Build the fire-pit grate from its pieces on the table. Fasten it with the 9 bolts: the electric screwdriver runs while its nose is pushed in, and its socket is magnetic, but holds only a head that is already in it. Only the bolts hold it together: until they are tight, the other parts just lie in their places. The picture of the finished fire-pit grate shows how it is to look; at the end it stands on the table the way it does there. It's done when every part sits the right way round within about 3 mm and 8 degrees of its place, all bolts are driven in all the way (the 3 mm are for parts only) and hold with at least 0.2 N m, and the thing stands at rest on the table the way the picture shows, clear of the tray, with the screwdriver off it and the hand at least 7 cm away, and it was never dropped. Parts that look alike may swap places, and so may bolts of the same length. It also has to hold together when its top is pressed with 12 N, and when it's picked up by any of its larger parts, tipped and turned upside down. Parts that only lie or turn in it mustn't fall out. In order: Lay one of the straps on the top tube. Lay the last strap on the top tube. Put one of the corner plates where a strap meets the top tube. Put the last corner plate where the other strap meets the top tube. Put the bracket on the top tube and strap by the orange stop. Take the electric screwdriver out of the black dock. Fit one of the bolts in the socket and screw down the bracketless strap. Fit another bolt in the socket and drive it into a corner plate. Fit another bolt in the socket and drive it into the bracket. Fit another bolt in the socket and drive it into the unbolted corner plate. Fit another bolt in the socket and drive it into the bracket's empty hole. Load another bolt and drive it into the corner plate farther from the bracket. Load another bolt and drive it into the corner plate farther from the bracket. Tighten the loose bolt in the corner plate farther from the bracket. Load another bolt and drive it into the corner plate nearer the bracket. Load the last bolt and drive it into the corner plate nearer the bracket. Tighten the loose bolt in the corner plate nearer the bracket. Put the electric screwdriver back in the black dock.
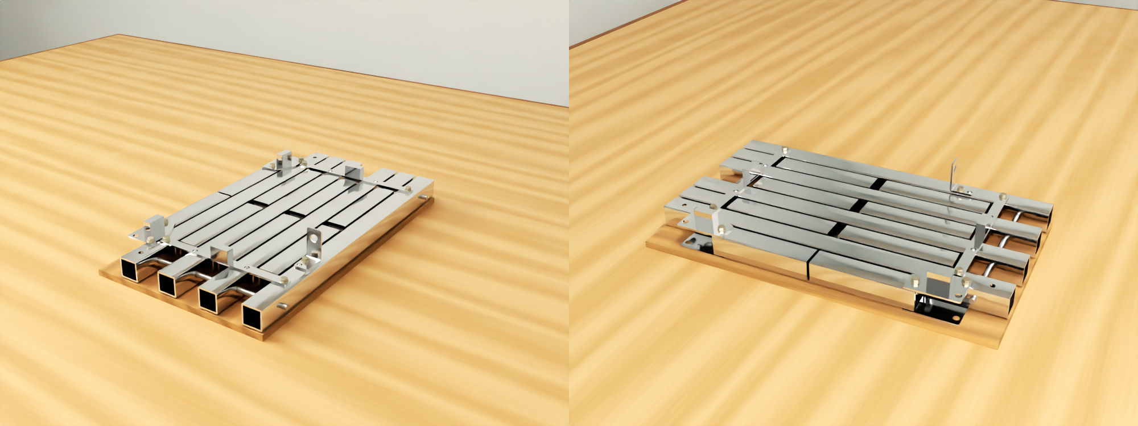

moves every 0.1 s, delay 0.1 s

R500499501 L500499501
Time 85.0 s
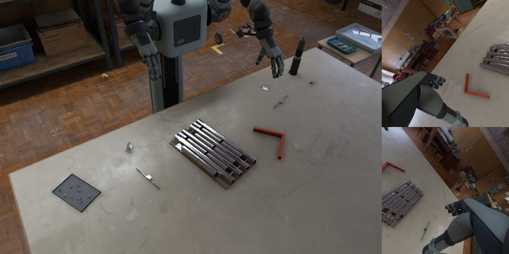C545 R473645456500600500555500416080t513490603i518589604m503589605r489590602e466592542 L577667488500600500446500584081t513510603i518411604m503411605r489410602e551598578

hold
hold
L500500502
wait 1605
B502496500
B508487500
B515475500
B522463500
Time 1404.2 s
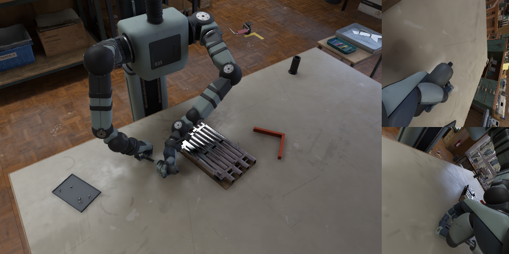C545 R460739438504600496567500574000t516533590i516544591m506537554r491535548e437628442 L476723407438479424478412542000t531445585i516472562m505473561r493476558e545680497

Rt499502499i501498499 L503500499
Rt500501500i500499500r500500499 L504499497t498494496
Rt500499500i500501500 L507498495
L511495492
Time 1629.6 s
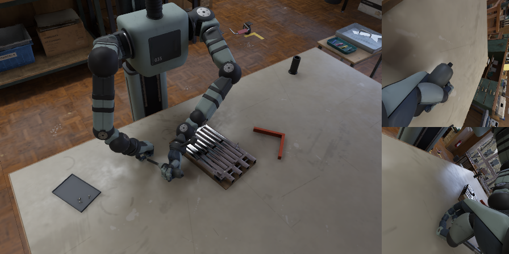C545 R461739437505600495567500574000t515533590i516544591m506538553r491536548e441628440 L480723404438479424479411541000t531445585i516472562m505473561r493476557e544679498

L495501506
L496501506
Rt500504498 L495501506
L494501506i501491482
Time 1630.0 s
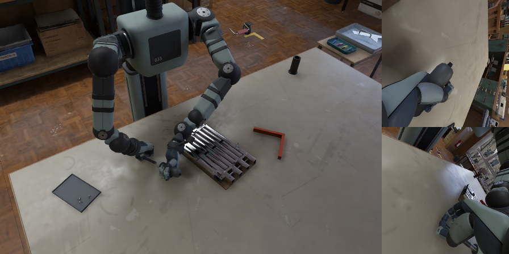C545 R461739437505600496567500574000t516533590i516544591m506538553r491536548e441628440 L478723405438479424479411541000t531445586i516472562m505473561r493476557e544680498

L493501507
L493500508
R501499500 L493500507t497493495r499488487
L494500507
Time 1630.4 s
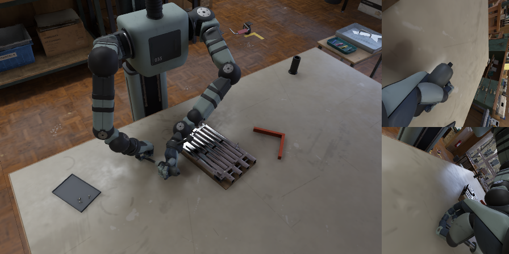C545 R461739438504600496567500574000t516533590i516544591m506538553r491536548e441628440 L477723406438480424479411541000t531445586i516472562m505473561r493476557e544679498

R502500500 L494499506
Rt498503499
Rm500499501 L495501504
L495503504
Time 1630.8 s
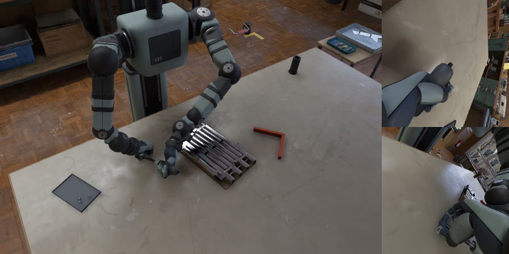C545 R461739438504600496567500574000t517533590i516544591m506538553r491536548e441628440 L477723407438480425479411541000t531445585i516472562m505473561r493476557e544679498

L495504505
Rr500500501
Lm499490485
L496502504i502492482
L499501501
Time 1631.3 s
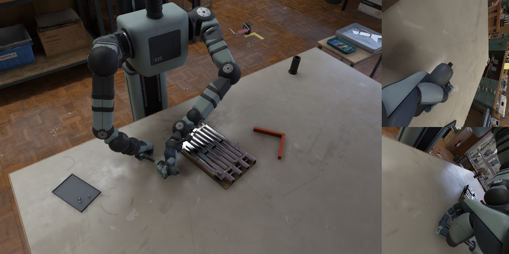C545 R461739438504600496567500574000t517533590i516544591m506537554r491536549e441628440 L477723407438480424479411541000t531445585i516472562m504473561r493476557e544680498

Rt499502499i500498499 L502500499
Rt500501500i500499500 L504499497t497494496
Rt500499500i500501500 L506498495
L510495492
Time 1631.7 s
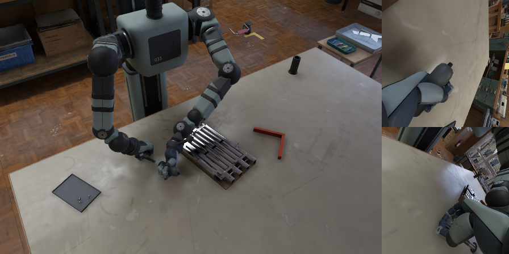C545 R461739438505600495567500574000t517533590i516544591m506537554r491536549e441628440 L478723405438480424480411540000t531445585i516472562m504473561r493476557e544679498

Rt500498500i500502500 L513493490m500490486
Rt500498500i500502500 L514492490r498488488
Rt500497500i500503500 L511494492
Ri500502500 L506496496
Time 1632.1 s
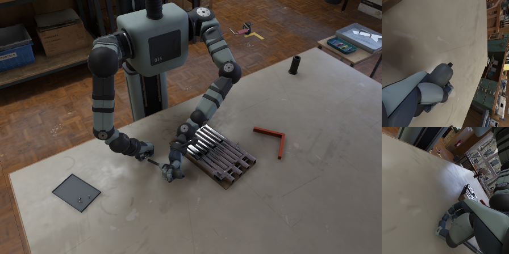C545 R461739437505600495567500574000t517531590i516546591m506537554r491536549e441628440 L483721400438479424479411541000t530445585i516472562m504473561r492476557e544678498

Rt499499500i499502500m500500502r500499501 Lt498494497m501490486
Rm500499505r500499504
Ri499502501m500499506r500499504
R500499501t499500501m500500505r500499504
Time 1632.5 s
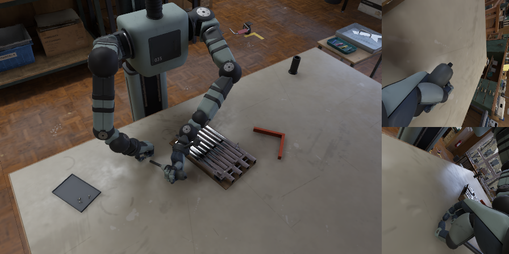C545 R461739437505600495567500574000t516530590i515548591m506536557r491535551e441628440 L484721400438479424479411541000t531445586i516472562m505473561r492476557e544678498

Rr500499503
Rt499500500
Rm500500501
Lr499488489
hold
hold
hold
Lm500490485
hold
hold
hold
Ri500501501 Lr500488488
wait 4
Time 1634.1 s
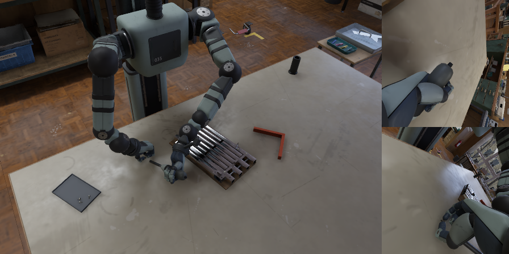C545 R461739437505600495567500574001t515530590i515550591m506536561r491534555e441628440 L484721400438479424479411541000t531445585i516472562m505473561r493476557e544678498

Lt497494496
Lr499488487
Ri499501501
hold
Lm499490485r498488488
hold
hold
hold
Lt498494496
Lm500490485
hold
hold
Lm501490485
Ri500502500
Lr499488487
hold
hold
hold
Ri499500501 Lt498494497r499488488
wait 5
Lm500490486
hold
Ri500500501
hold
hold
hold
Lr499488489
hold
hold
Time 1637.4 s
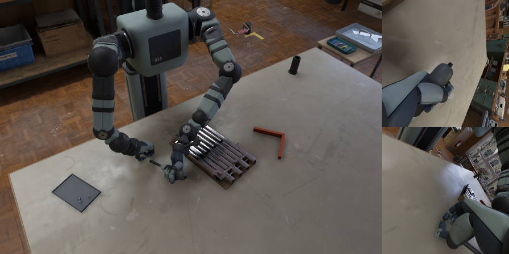C545 R461739437505600495567500574000t515530590i515549592m506536561r491534555e441628440 L484721400438479424479411541000t531445586i516472562m504473561r493476557e544678498

hold
hold
hold
Lt497493496
hold
Lm499490485
Ri500499500 Lr499488488
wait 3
Ri500499500m500500501r500500501 Lt498493495
Rt500504500i501495500 Lm500490485
R500501501
Rt500504500i501495500
Rt500499500i499500500 Lm501490486
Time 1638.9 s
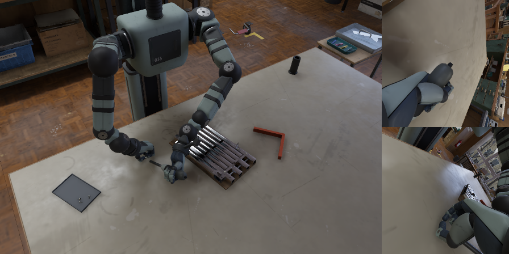C545 R461739437505600496567500574000t515532590i516545591m506536562r491534555e441628440 L484721400438479424479411541000t531445585i516472562m504473561r493476557e544678498

Rt500501499i500498499m500500499r500500499
Rt500503498i500497498m500500497r500500497
R500500501
Rt501504498m500500497
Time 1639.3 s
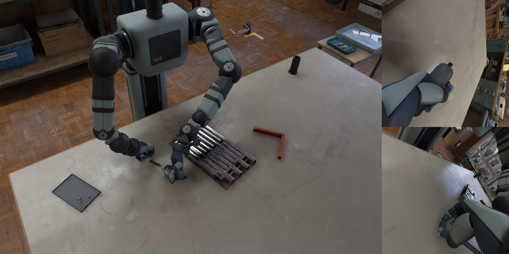C545 R461739437505600496567500574000t515533590i516544591m506536561r491534554e441628440 L484721400438479424479411541000t531445585i516472562m505473561r493476557e544678498

Rm500500497r500500498 Lr498488487
Rr500500498
Rt500502499m500500497r500500498
Rr500500498
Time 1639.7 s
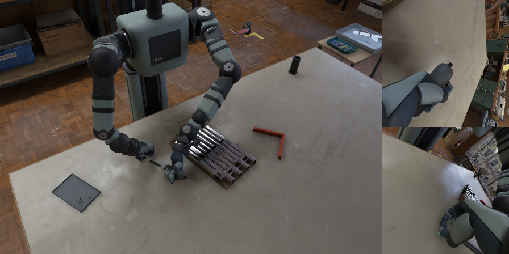C545 R461739437505600495567500574000t515534589i516544591m506537557r491534551e441628440 L484721400438479424479411541000t531445585i516472562m505473561r492476557e544678498

Rm500500498r500501498 Lt497494496
Rm500501498
Lm500490485r499488488
Rr500501499
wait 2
Lt498494497
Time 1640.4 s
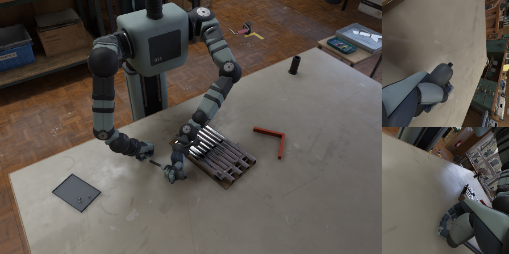C545 R461739437505600495567500574000t515533589i516544591m506538554r491535548e441628440 L484721400438479424479411541000t531445586i516472562m505473561r492476557e544678498

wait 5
Lr499488488
R500499501
hold
hold
Lm499490485
hold
hold
hold
hold
Lm500490485
hold
R500499502 Lr500488488
hold
Lm501490486
Rt500503499i500497499
hold
Rr500501499 Lr499488487
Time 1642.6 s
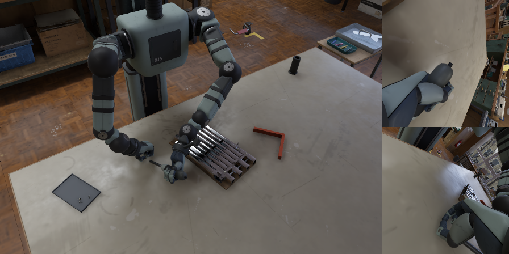C545 R461739437505600495567500574000t515533590i516544591m506538554r491535548e441628440 L484721400438479424479411541000t531445586i516472562m505473561r493476557e544678498

Rm500500499
Ri501496498
Lr498488488
hold
Rt500504498
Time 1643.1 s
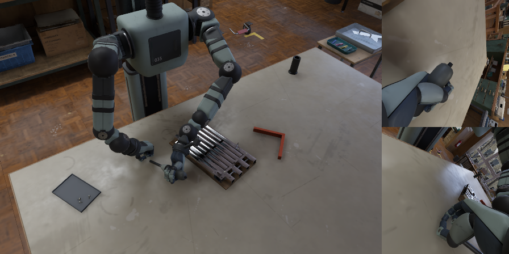C545 R461739437505600495567500574000t515533590i516544591m506538553r491536547e441628440 L484721400438479424479411541000t531445586i516472562m505473561r493476557e544678498

hold
Lm500490485
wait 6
Lr499488489
hold
Rt501504498
Lm499490485
hold
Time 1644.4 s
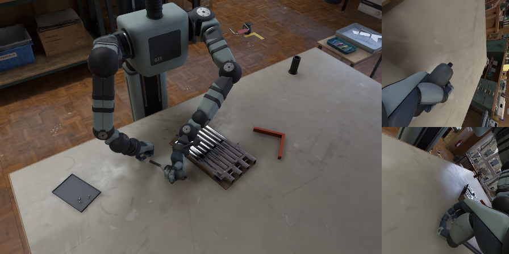C545 R461739437505600495567500574000t515533590i516544591m506538553r491536547e441628440 L484721400438479424479411541000t531445586i516472562m505473561r493476557e544678498

hold
hold
hold
hold
Lm500490485
hold
Lr499488488
Lm501490486
Lt497493495
hold
hold
hold
hold
hold
Lt498494497
hold
hold
Lm500490485
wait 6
Lr498488487
hold
hold
hold
Lr499488488
hold
hold
hold
Lm499490485
hold
hold
hold
hold
Lm500490485
hold
hold
Lm501490485
Lt498493495
hold
Lr499488489
hold
hold
hold
Lt497493496
hold
hold
hold
hold
hold
Rt501504498 Lm500490485
Lr499488488
hold
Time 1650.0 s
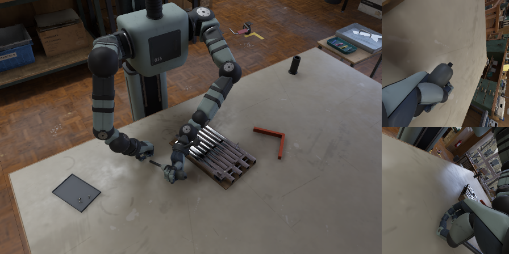C545 R461739437505600495567500574000t515533590i516544591m506538553r491536547e441628440 L484721400438479424479411541000t531445585i516472562m505473561r493476557e544678498

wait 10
Lm499490486
hold
Lr499488487
hold
hold
L500498502m500490485
L498499505
L496500509t498494496r499488488
L493502511
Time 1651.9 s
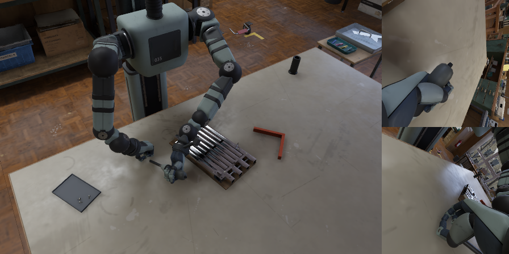C545 R461739437505600495567500574000t515533590i516544591m506538553r491536547e441628440 L483721401438479424479411541000t531445585i516472562m504473561r493476557e545678498

L492502510m501490485
L491502509
L493501507
L494501506
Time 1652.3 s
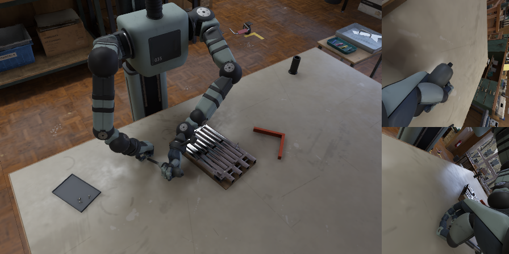C545 R461739437505600495567500574000t515533590i516544591m506538553r491536547e441628440 L479723405438479424479411541000t531445585i516472562m505473561r493476557e545679499

L496500505
L496500505
L496500506i502492482
L495500507
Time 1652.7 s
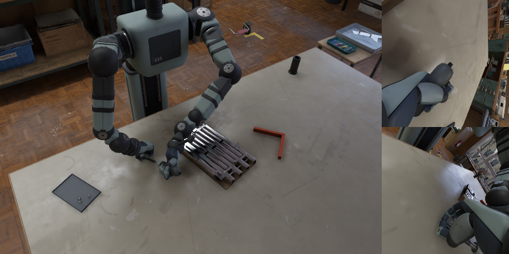C545 R461739438505600496567500574000t516533590i516543591m506538553r491536547e441628440 L478723406438479424479411541000t531445585i516472562m505473561r493476557e544679499

L494500507r499488489
Ri500497499 L493500507
L493499506m500490485
L494499505
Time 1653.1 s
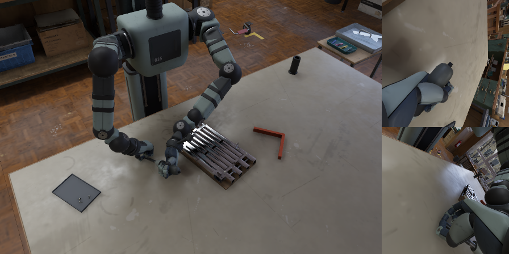C545 R461739438504600496567500574000t516534590i516543591m506538553r491536547e441628440 L477723407438479424479411541000t531445585i516472562m505473561r493476557e545679499

L495499505
L495500505m499490485
L495502505
L495503505
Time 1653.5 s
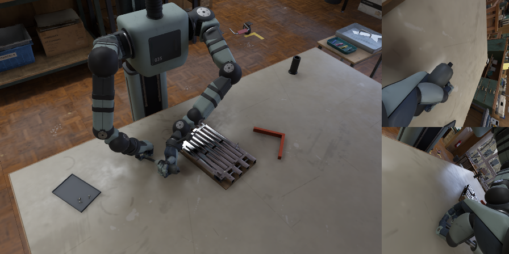C545 R461739438504600496567500574000t516534590i516543591m506537553r491536547e441628440 L477722407438479424479412542000t531445585i516472562m504473561r493476557e544679499

L495504505t498493496
Lr498489488
hold
L498501503
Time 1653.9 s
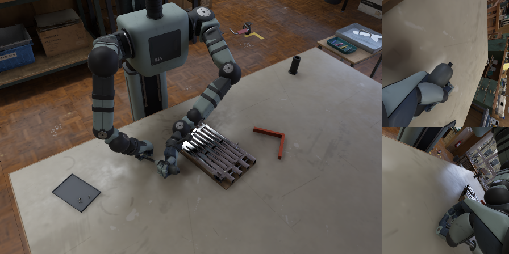C545 R461739438504600496567500574000t517534590i516544591m506537553r491536547e441628440 L477723407438479424479411541000t531445585i516472562m504473561r493476557e544679499

Rt499503499 L502500500
Rt500501499i500499499 L505499498m500490485r499488488
Rt501500500i500501500 L507498496
Rt501499500 L510496494
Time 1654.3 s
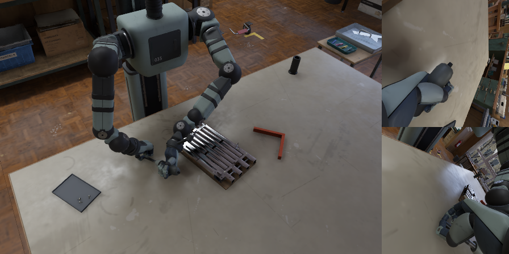C545 R461739437505600495567500574000t516533590i516544591m506537553r491536547e441628440 L478723406438480424480411540000t531445585i516472562m504473561r492476557e545679499

Rt501498500i500501500 L513494492
Ri500502500 L513493490
Rt500497500i499503500 L512493490t497494496
Rt500498500 L507495494m501490485r499488487
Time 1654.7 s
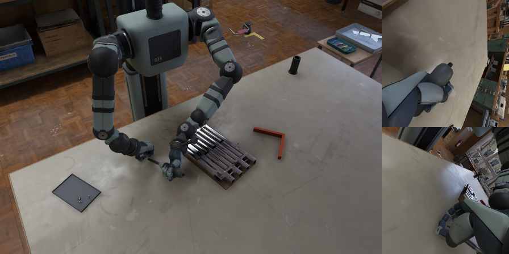C545 R461739437505600495567500574000t517532590i516545591m506537553r491536547e441628440 L483721402438479424479411541000t531445585i516472562m504473561r493476557e545678498

Rt500499500 L503497499
hold
Lr499488488
hold
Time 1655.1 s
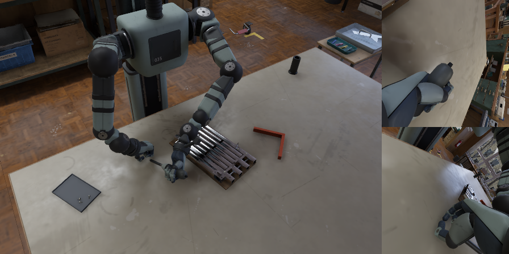C545 R461739437505600495567500574000t517530590i515547591m506537553r491536547e441628440 L484721401438479424479411541000t531445585i516472562m505473561r493476557e545678498

hold
hold
hold
hold
Lm500490486
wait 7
Lm499490485
Li501492482
hold
hold
Lr498488489
hold
Lm500490485
hold
Lm501490485
Lr499488489
hold
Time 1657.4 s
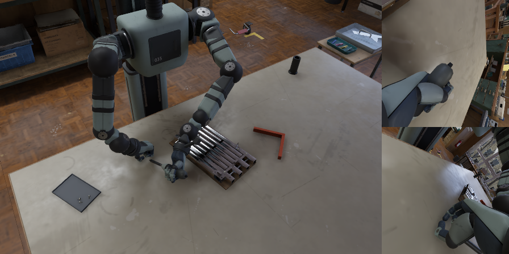C545 R461739437505600495567500574000t517530590i515547591m506537553r491536547e441628440 L484721401438479424479411541000t530445585i516472562m505473561r492476557e545678498

hold
Li502492482
hold
Lr500488488
hold
hold
hold
Ri500501501
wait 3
Lr498489487
hold
hold
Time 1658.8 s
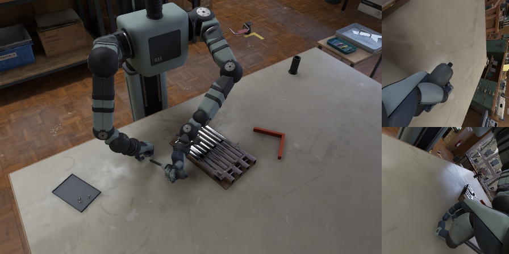C545 R461739437505600495567500574000t517530590i516547591m506537553r491536547e441628440 L484721401438479424479411541000t531445585i516472562m505473561r492476556e545678498

hold
hold
Lr499488488
hold
hold
Lm500490485
hold
hold
Ri499501500
hold
Lr499488489
Li502492481
hold
Ri499500501
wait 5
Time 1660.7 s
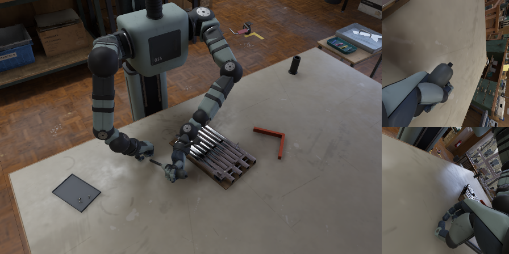C545 R461739437505600495567500574000t517530590i515548591m506537553r491536547e441628440 L484721401438479424479411541000t531445585i516472562m505473561r493476557e545678498

hold
hold
hold
hold
hold
Ri499500500 Li503492482
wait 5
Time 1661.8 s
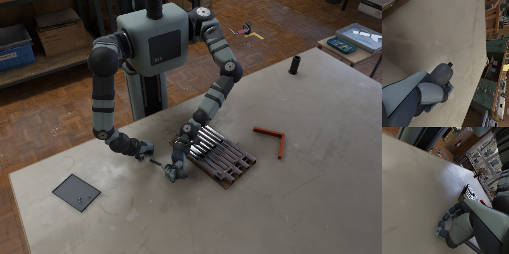C545 R461739437505600495567500574000t517530590i515548591m506537553r491536547e441628440 L484721401438479424479411541000t531445585i517472562m505473561r493476557e545678498

hold
Li502492482
hold
hold
Lm499490485
hold
hold
Ri500500499
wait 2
Rt499500500i500502501m500499504r500499503 Lm500490486
Rr500499504 Li501492481
Rr500499503
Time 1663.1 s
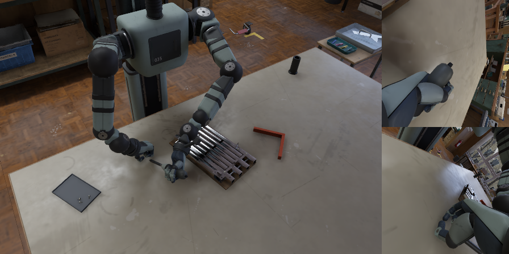C545 R461739437505600495567500574000t517531590i516548591m506537555r491536549e441628440 L484721401438479424479411541000t531445585i516472562m504473561r493476557e545678498

Lt497493496m501490485
hold
hold
hold
hold
Ri499501501
hold
Li502492482
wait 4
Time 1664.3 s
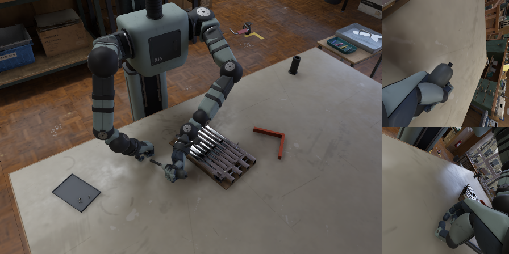C545 R461739437505600495567500574000t516531590i515549591m506536557r491535551e441628440 L484721401438479424479411541000t530445585i516472562m505473561r493476557e545678498

hold
hold
Lm500490485
Ri499502501
hold
hold
hold
Lt498494496
hold
hold
hold
hold
hold
hold
Ri499501501
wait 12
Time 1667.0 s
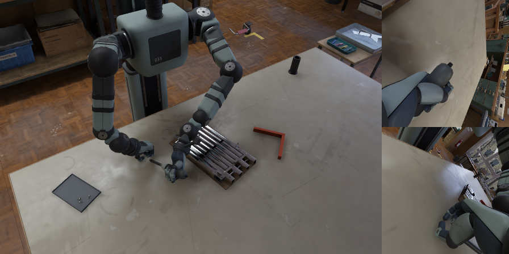C545 R461739437505600495567500574000t516530590i515549592m506536557r491535551e441628440 L484721401438479424479411541000t531445585i516472562m504473561r493476557e545678498

hold
Lm499490485
Li503492481
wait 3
Lm500490485
hold
hold
Li502492482
Lm501490485
hold
hold
Lt498493496
hold
Ri499501500
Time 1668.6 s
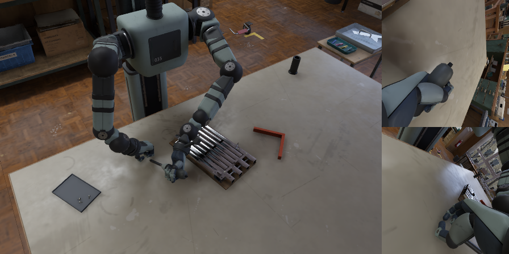C545 R461739437505600495567500574000t516530590i515549592m506536557r491535551e441628440 L484721401438479424479411541000t531445585i517472562m505473561r493476557e545678498

hold
Lr499488488
Li501492481
hold
hold
Ri499501501
Lm500491485
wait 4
Lt497493496
hold
hold
hold
Lm499490485
hold
Li502492482
hold
hold
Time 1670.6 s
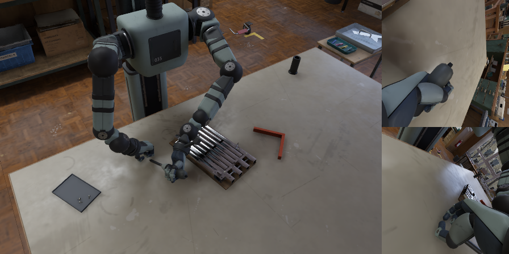C545 R461739437505600495567500574000t516530590i515549591m506536557r491535551e441628440 L484721401438479424479411541000t531445586i516472562m504473561r493476557e545678498

Lm500490485
hold
hold
Ri500500501 Lm501490485
hold
hold
Lt497494496
hold
Ri499501501
hold
Lr499488489
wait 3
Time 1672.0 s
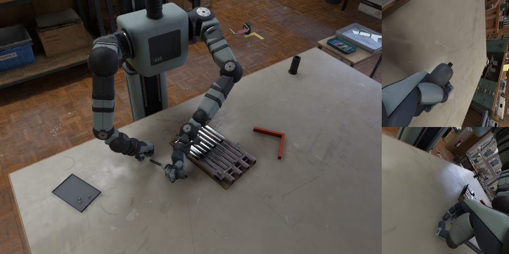C545 R461739437505600495567500574000t516530590i515549592m506536557r491535551e441628440 L484721401438479424479411541000t530445585i516472562m505473561r493476557e545678498

hold
hold
hold
Lm500490485
Lt498494496
Lr499488488
Ri500502500
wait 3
Ri499501501
hold
Ri499500501
hold
hold
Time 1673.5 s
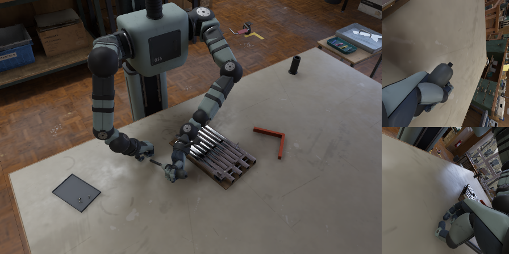C545 R461739437505600495567500574000t516530590i515549592m506536557r491535551e441628440 L484721401438479424479411541000t531445585i516472562m505473561r492476557e545678498

hold
hold
hold
Lr498489487
hold
hold
Lr499488488
hold
hold
Lm499490485
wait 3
Lm500490485
hold
Lr499488489
Ri500500501
Lm501490485
Li503492482
Ri499500500
hold
hold
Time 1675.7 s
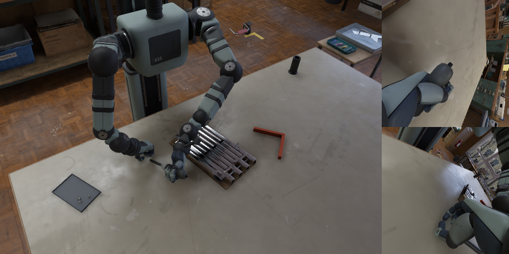C545 R461739437505600495567500574000t516530590i515549591m506536557r491535551e441628440 L484721401438479424479411541000t531445585i517472562m505473561r493476557e545678498

Li502492482
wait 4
R499496500500501500500 L502495499m500490485
R496487498500505500500 L509487493499501499500
R492481493500510500500t499500500i500500499m500500502r500499502 L514476493495504496500
R485483486500518499500t499499500i500500499m499500503r500499503 L513464505489508491500
